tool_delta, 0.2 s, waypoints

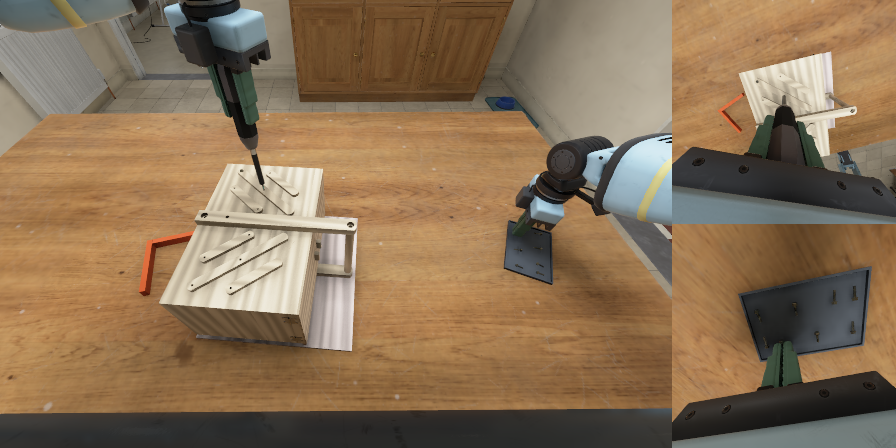R 431 525 400, 0 100 0, -37 0 -93, 2. L -139 217 385, 0 100 0, 86 0 -50, 29. Base. Camera 547, 0 78 62, 100 0 0

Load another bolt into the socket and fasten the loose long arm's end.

R500500495500500500498 L500500499500500500471
